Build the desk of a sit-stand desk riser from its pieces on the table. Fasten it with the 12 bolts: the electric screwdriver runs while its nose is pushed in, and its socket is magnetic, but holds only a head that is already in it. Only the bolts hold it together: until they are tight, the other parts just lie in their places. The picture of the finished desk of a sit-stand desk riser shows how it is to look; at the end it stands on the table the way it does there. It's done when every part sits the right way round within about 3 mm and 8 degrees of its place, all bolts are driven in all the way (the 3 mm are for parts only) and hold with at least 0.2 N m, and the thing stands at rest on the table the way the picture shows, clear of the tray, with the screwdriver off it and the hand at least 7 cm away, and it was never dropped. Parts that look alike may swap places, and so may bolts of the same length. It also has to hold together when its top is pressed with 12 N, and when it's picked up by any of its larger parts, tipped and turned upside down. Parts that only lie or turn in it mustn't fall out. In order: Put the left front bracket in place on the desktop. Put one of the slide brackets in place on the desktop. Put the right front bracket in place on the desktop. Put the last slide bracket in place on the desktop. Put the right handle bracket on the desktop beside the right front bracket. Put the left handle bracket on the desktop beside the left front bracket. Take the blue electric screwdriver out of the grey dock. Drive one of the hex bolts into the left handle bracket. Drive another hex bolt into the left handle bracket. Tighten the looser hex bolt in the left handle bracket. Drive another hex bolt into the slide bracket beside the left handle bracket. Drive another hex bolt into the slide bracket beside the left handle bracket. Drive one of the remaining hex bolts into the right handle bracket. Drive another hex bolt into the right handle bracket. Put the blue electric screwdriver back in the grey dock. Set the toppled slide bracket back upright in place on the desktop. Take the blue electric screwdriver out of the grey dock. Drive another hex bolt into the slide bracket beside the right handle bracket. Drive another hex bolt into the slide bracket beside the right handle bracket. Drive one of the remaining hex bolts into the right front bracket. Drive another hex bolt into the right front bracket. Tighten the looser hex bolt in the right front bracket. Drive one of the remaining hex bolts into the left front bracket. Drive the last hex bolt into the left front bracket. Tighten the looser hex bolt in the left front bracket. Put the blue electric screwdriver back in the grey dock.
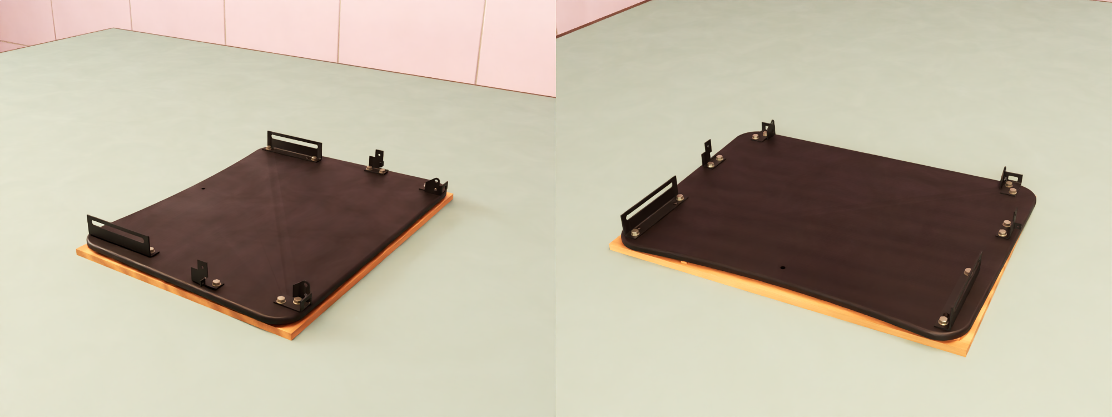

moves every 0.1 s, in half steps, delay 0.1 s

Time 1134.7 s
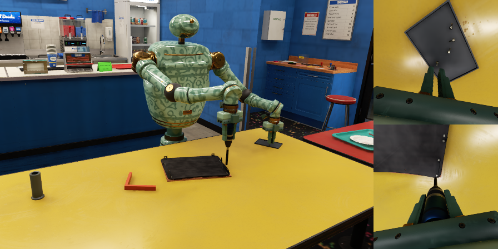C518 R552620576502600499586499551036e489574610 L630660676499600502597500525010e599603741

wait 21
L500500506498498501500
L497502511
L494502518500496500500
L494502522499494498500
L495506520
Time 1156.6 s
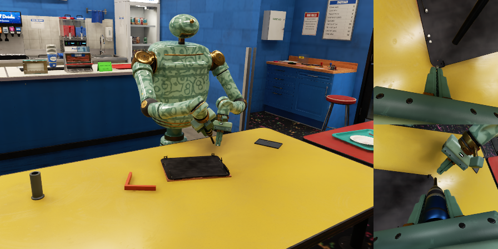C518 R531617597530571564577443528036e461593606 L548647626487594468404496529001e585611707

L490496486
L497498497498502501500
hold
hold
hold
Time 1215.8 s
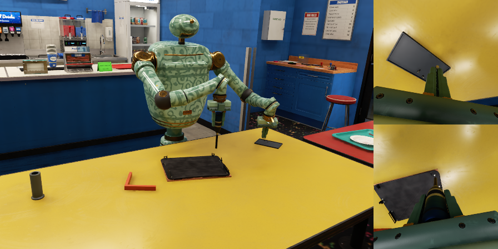C518 R545619624501600499598500519036e477583606 L620652679497597522400496505001e601602736

R508478475528500488500e484518502 L413498432477514508500e465532476
R511472464539502483500 L415500432477514506500
R514472461544502480500 L416498434474514505500
R517476462544500478500 L416494434474514505500e453534473
R516488473538500481500 L418492435476512504500
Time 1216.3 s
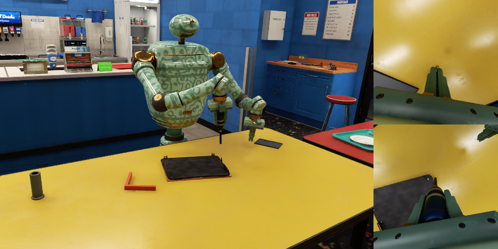C518 R548613617513595528597482515036e474587607 L597651660492600500402492519001e592610731

R514498484529502486500 L418490435476512504500e450528470
R509504495515502494500 L418490435474514503500
R505506503503500497500 L416490435473514501500
L421486438475512500500e453520473
R501498502500500500500 L430486446480510501500
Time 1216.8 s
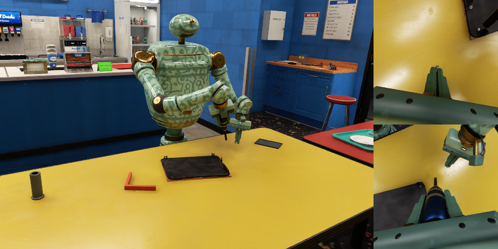C518 R551612613523585548595469509036e474589609 L574649642488597479406496533001e579618722

L448488460484508500500
L469492475487506499500
R499498502 L485496490
hold
hold
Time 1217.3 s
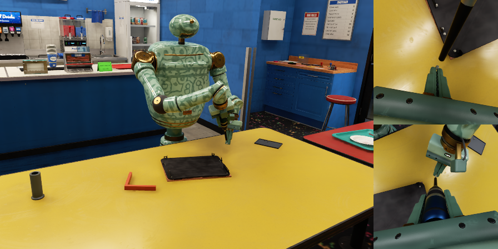C518 R551612613523585548595469509036e474589609 L562646632486593467408500539001e572620718

hold
hold
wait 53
R501502502505510505500
R503512503512530515500
R503518505515544525500
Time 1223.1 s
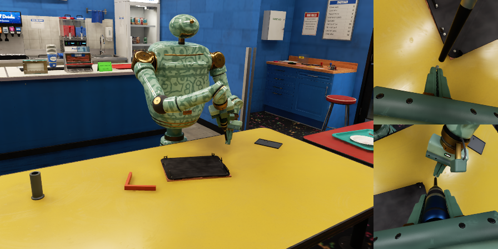C518 R551613613523584549595471506036e474589609 L562646632486593467408500539001e572620718

R504520507517548526500
R502514506514538521500
R499506502507518511500 L498498501
hold
hold
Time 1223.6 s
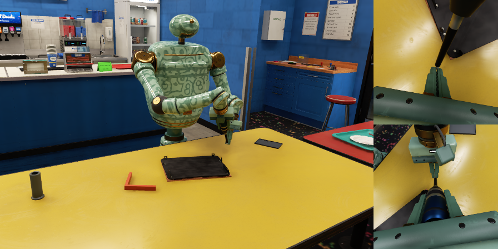C518 R553617614524583551595491471036e473590609 L562646632486593467408500539001e572620718

R501498502500500500500
hold
hold
R498496501
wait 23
R499500502
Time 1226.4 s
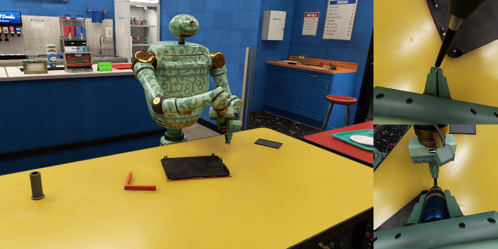C518 R553617614524583551595491471036e473590609 L562646632486593467408500539001e572620718

R499504504
R502504506501502502500
R502504506503506503500
R501502504503508503500
R501500504
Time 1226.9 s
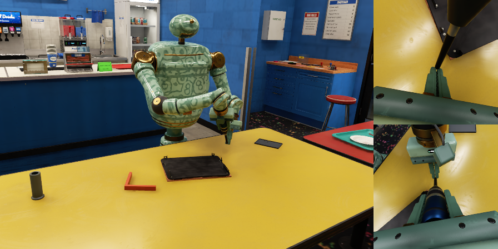C518 R553619615523583551594493468036e473590609 L562646632486594467408500539001e572620718

R501498502499496496500e504506507
R499498502498488492500
R499500502498488492500
R499500502501504502500
R501500502506520513500
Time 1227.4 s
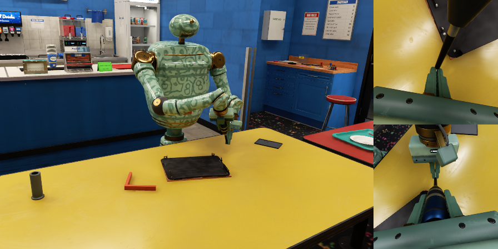C518 R553619615524583551596490473036e474592610 L562647632486594468408500539001e572620718

R501498502510532520500
R501498502511538524500
R499500502509532518500
R499500502507520511500
R501500504503510505500
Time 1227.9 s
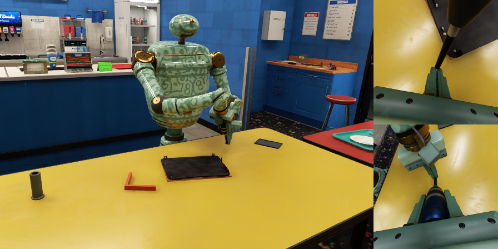C518 R553619615523583551584509447036e473590608 L562647632486594468408500539001e572620718

hold
hold
L498496501
Le492502500
R501498502
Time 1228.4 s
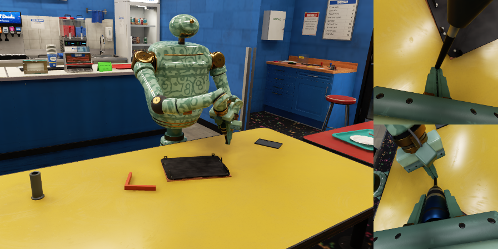C518 R554619615523583551582511445036e473589608 L562647632486594468408500539001e572620718

hold
hold
hold
hold
hold
hold
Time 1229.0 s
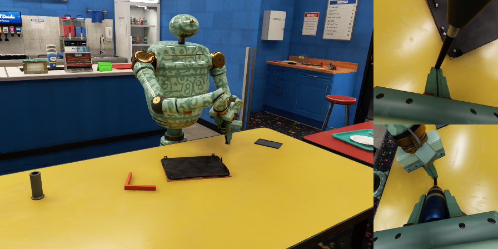C518 R554619615523583551583511445036e473589608 L562647632486594468408500539001e571620718

hold
hold
hold
hold
hold
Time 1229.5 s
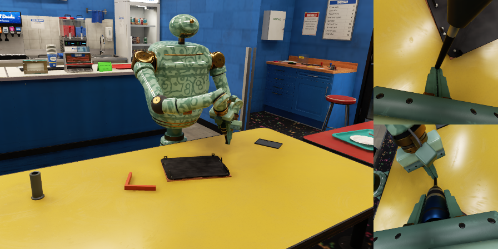C518 R554619615523583551583511445036e473589608 L562647632486594468408500539001e571620718

hold
hold
hold
hold
hold
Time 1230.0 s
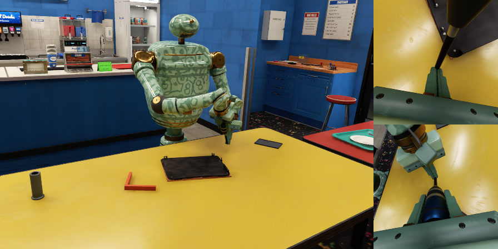C518 R554619615523583551583511445036e473589608 L562647632486594467408500539001e571620718

hold
hold
hold
hold
hold
